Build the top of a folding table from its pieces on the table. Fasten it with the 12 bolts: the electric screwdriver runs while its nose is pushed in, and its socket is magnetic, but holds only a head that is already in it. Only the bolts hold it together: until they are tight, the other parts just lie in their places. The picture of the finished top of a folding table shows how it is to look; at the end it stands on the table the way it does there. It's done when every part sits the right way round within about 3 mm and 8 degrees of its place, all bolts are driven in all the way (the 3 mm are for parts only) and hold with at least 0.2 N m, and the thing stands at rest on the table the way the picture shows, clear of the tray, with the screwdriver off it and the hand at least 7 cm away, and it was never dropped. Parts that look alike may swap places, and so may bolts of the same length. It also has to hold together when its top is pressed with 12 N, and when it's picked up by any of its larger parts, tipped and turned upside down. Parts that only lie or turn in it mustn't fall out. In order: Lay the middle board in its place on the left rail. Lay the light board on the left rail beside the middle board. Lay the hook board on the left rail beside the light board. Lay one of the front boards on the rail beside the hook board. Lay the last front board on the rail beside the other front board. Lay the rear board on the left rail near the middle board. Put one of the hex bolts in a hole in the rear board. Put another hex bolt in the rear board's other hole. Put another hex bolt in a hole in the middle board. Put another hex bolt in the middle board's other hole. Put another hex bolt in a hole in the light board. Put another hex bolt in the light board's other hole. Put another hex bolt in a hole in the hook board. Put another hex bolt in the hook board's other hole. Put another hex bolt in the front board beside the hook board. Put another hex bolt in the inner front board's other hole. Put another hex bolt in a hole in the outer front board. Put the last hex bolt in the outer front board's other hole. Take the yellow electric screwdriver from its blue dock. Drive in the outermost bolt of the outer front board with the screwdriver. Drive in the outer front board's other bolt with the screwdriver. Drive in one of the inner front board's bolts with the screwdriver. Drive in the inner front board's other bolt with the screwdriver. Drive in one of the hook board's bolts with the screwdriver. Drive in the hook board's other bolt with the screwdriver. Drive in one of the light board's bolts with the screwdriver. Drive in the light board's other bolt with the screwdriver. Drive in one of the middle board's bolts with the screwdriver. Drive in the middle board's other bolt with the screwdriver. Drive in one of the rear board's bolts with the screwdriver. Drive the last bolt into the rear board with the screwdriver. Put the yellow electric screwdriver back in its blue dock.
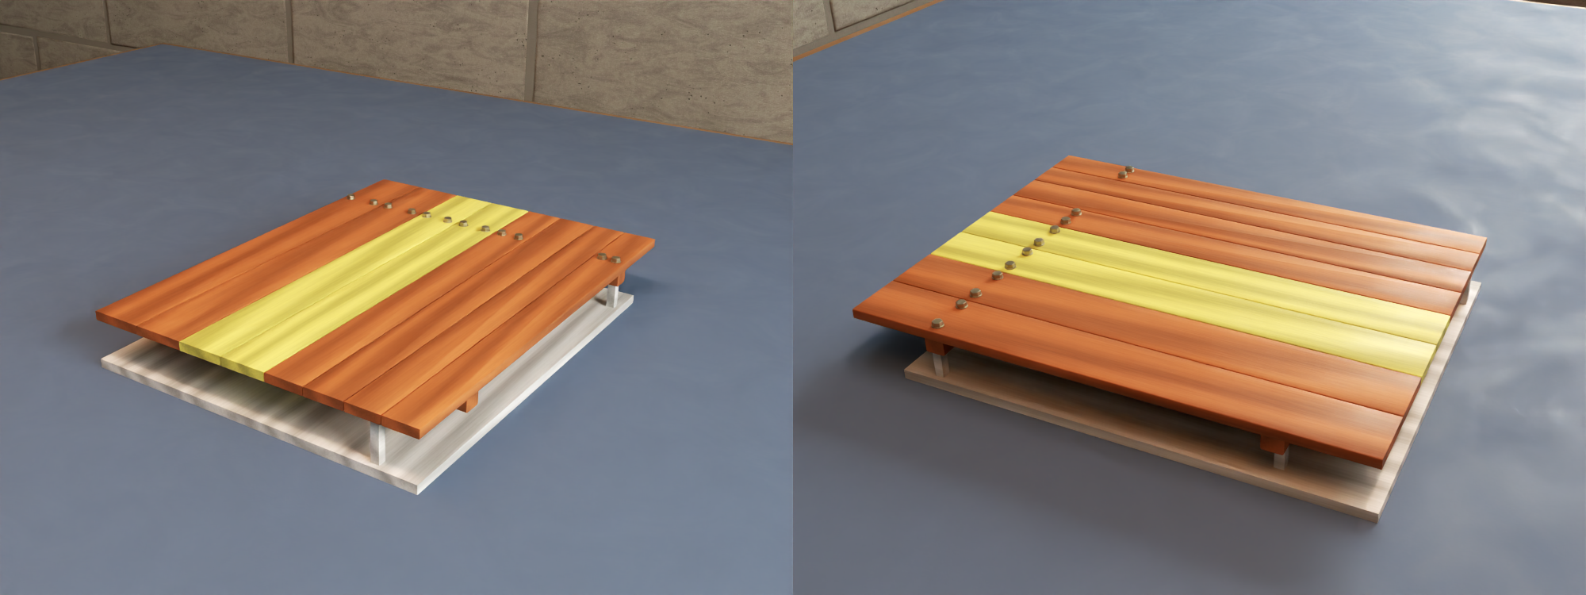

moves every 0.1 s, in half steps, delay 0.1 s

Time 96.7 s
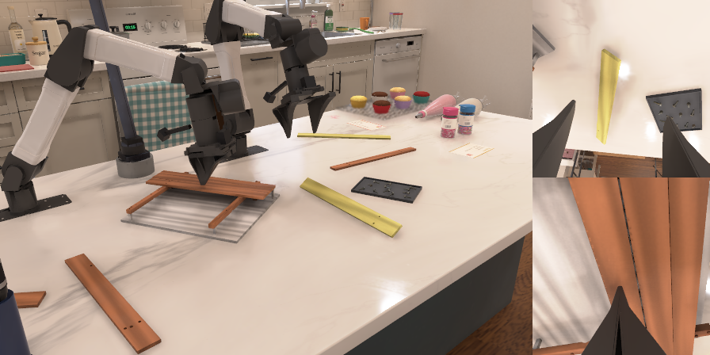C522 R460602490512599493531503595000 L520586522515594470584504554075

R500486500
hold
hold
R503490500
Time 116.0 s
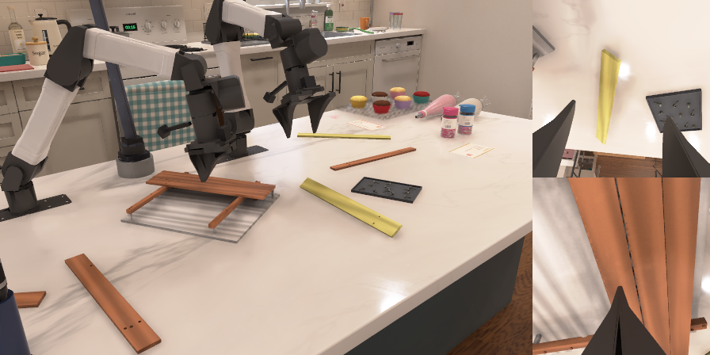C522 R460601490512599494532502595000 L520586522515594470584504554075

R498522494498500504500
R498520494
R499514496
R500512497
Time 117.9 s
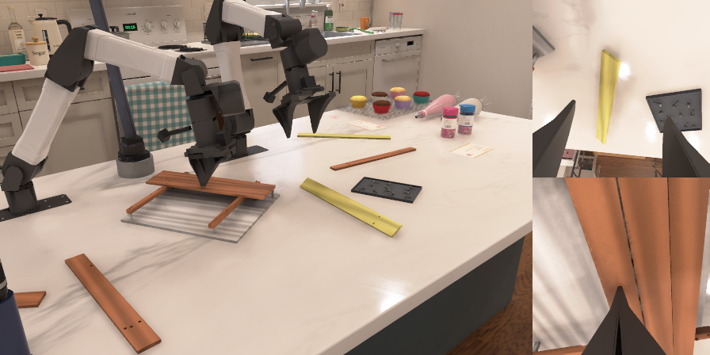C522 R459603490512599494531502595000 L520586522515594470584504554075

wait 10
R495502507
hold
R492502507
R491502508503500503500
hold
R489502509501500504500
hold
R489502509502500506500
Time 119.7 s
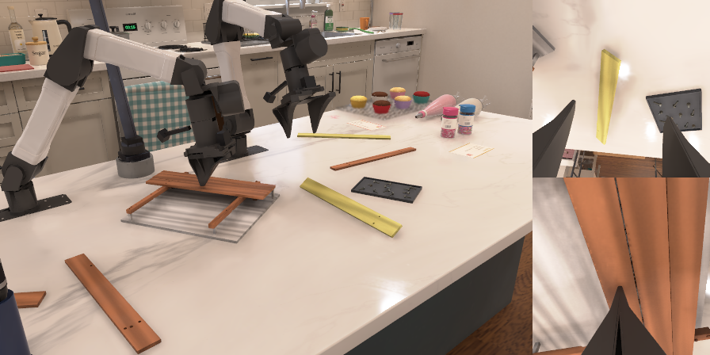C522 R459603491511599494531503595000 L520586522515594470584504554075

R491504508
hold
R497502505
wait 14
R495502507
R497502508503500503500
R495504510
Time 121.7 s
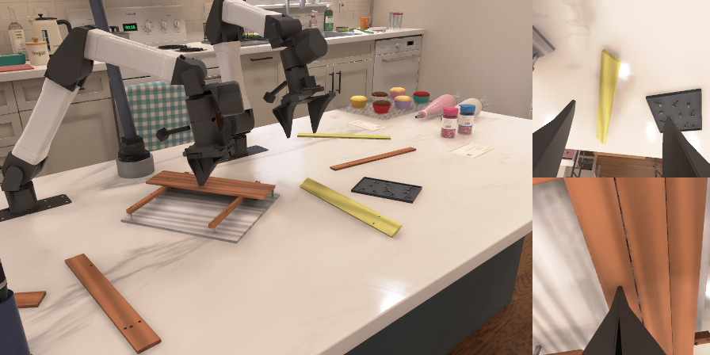C522 R458603491510599494531502595000 L520586522515594470584504554075

hold
R495502507
R494502508503500503500
hold
R494502508
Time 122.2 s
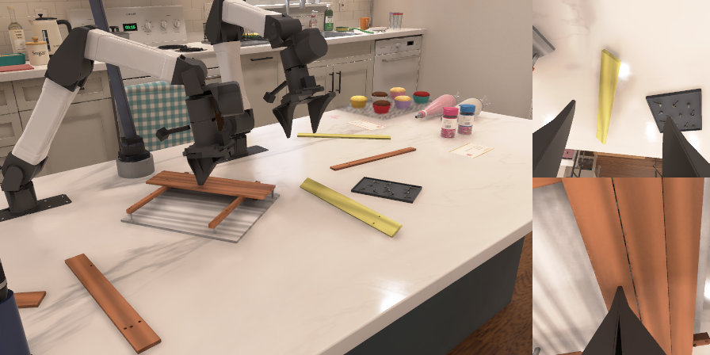C522 R458603492509599495531502595000 L520586522515594470584504554075

R494502508
R492502507
R492502507503500503500
hold
hold
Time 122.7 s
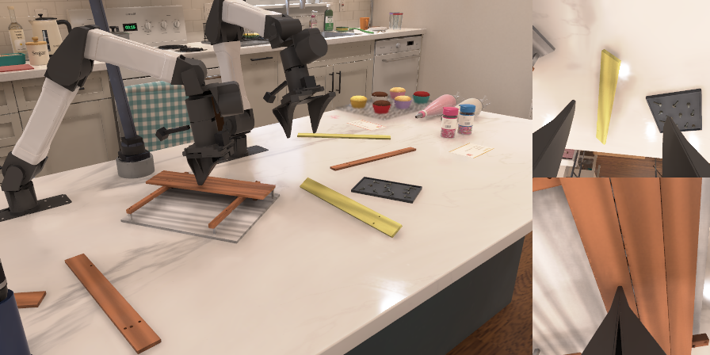C522 R457603492509600496531501595000 L520586522515594470584504554075

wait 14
R494502508503500503500
R492502509
hold
R492502507503500503500
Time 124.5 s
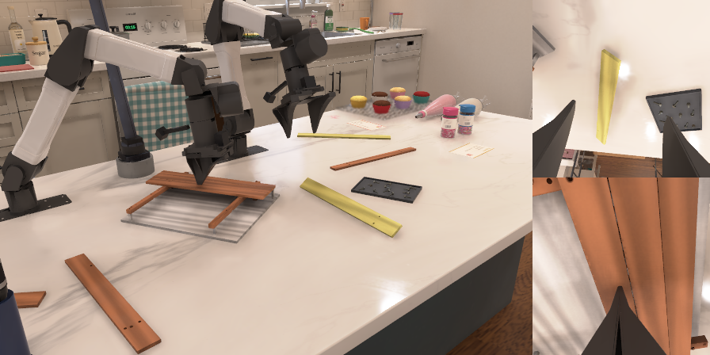C522 R457603493508600496531501595000 L520586522515594470584504554075

R491502508
hold
R491502508503500503500
hold
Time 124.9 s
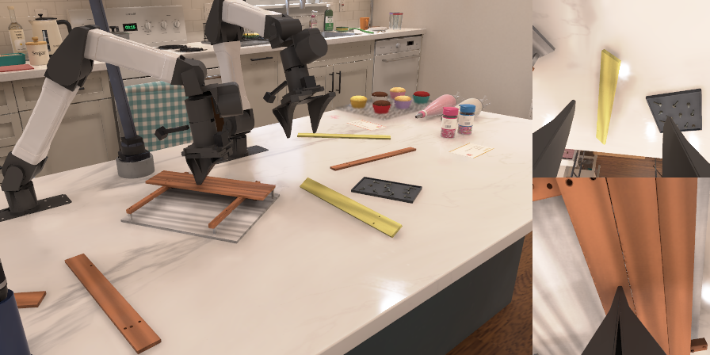C522 R457604493508600497531500595000 L520586522515594470584504554075

hold
R492500507
hold
hold
hold
R494500508
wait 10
R495498507
hold
R498494507
R501488504502500499500
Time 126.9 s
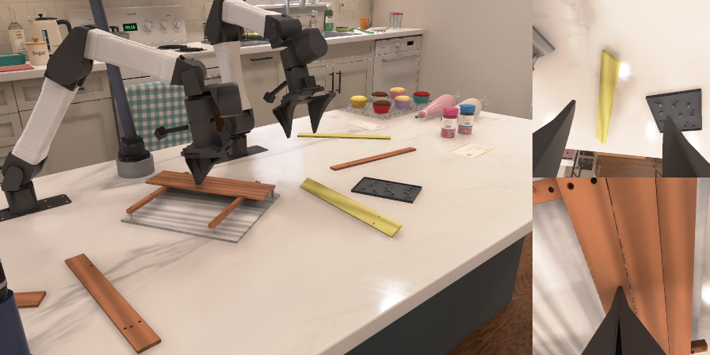C522 R456604493507600497531501595000 L520586522515594470584504554075

R504486507
R502486509
R501486504
R501488504502500499500
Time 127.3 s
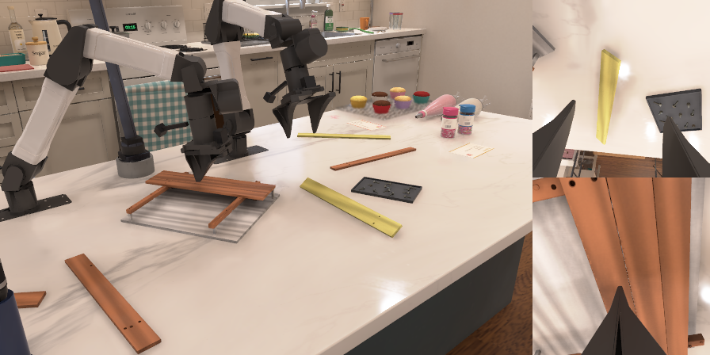C522 R457601493508600497531500595000 L520586522515594470584504554075

hold
hold
R501494504
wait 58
L500498500499502498481
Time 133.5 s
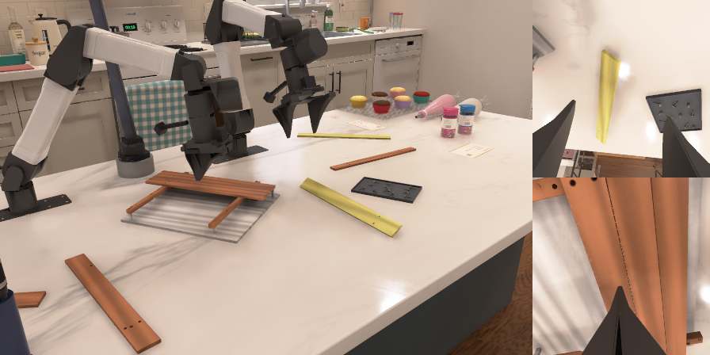C522 R456601493508600497531500595000 L520586522515594470584504554075

L505500506497500500500
L513502512497496500500
L527506525497492500500
L541512539496488501500
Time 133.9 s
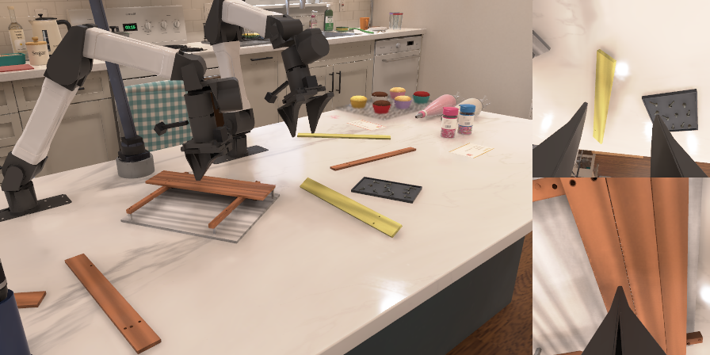C522 R456601493508600497531500595000 L522586524516594469583505556056

L552518558494482502500
L560524573493478501500
L559524581492478499500
L556526586492478499500
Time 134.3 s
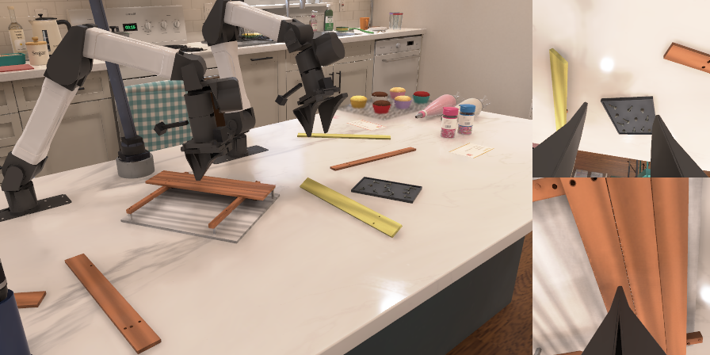C522 R456601493508600497531500595000 L534591538520593468573508568056

L549524590492478499500
L541524594490478498500
L534524598490478498500
L528524597492478497500
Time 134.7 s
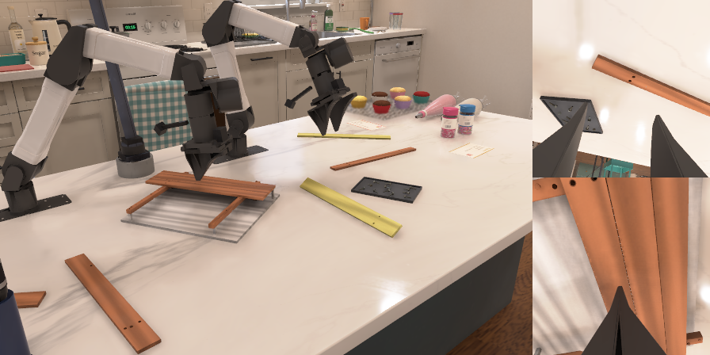C522 R456601493508600497531500595000 L542595554526591467563511577056

L521526601492476494500
L511528602492476494500
L498528602493476495500
L492526604493476492500
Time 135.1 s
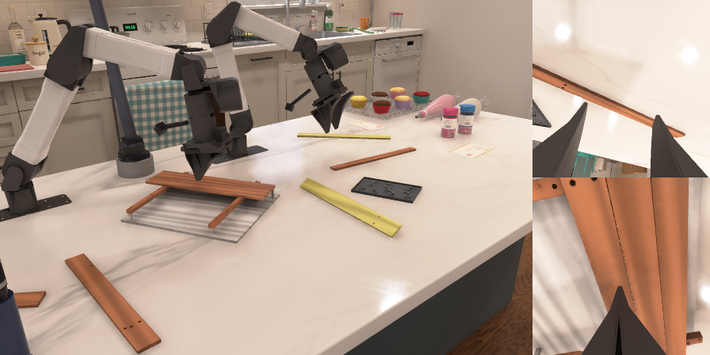C522 R456601493508600497531500595000 L545599573536588468549512587056

L485526605493474492500
L479526605493474492500
L471528599495476491500
L462528596497474490500
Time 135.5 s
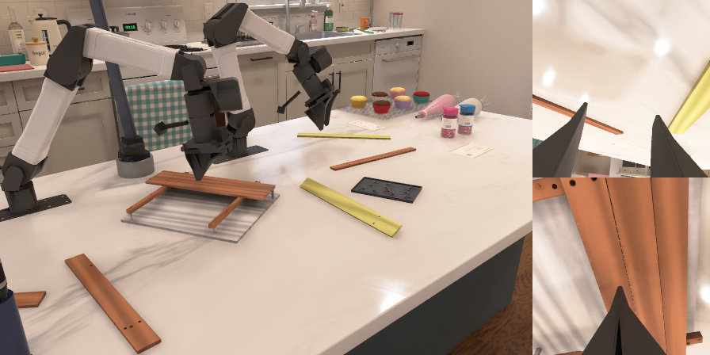C522 R456601493508600497531500595000 L542603597549583474531512595056

L458528583498476491500
L461526571496478493500
L468524549496484495500
L478518530497490497500
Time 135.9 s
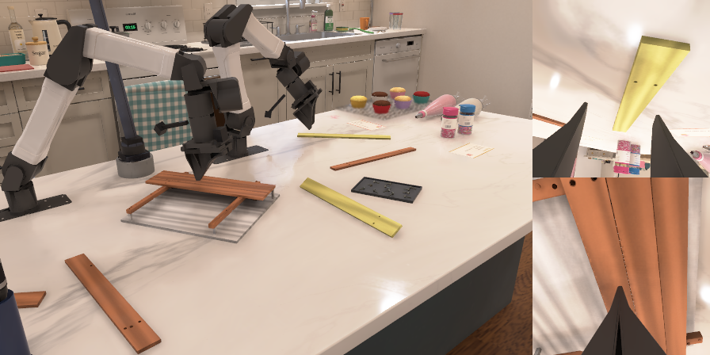C522 R456601493508600497531500595000 L536607611558580482517510598056

L489510515
L494508505
L497504500
hold
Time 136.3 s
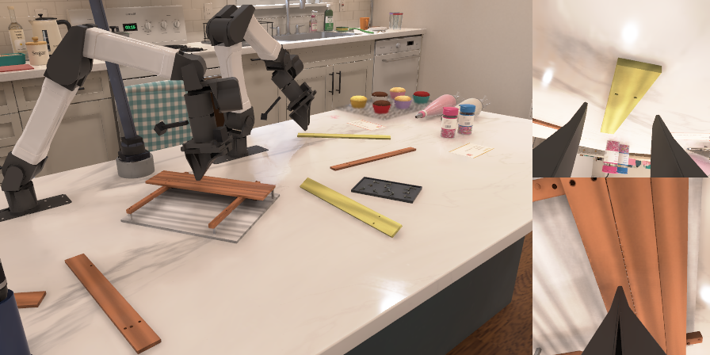C522 R456601493508600497531500595000 L533608614559579483514511598056

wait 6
L500506497498500501500
L500514497497500503500
L502520499498500504500
L503526500498500504500
L504528502498500504500
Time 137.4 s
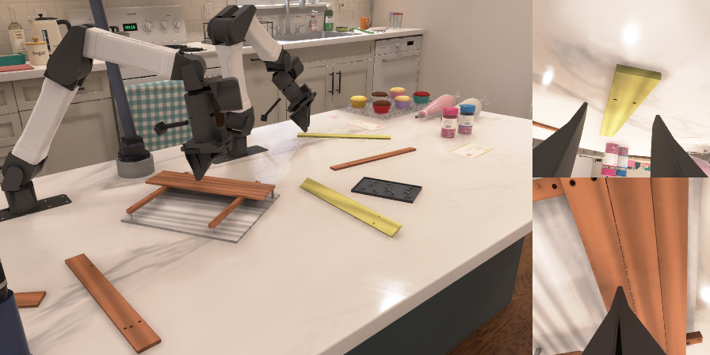C522 R456601493508600497531500595000 L534610613558580482514512598056

L504528502498500504500
L503522500
L500516500500500503500
hold
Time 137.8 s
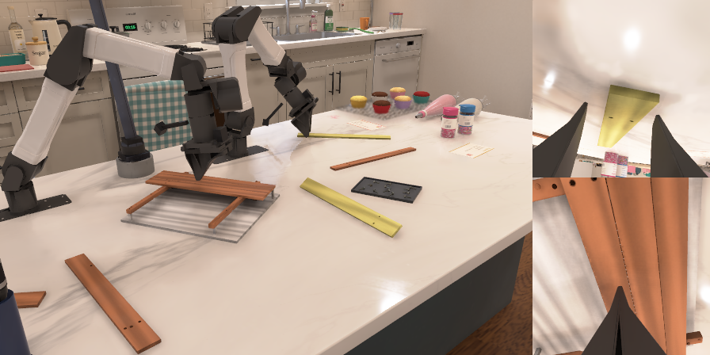C522 R456601493508600497531500595000 L535615614556580481515513598056

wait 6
L502504499498500501500
L502502499498500501471
hold
hold
L503502500
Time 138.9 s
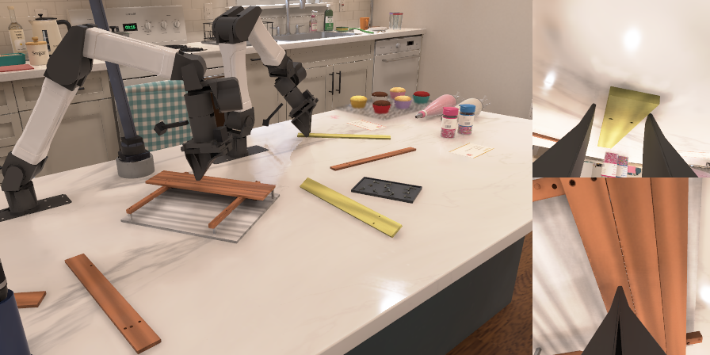C522 R456601493508600497531500595000 L535614614557580481515513598032

hold
L503502500500500500495
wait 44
R503488503500502497500 L502506499
R506482500499502496500 L499512498501500502500
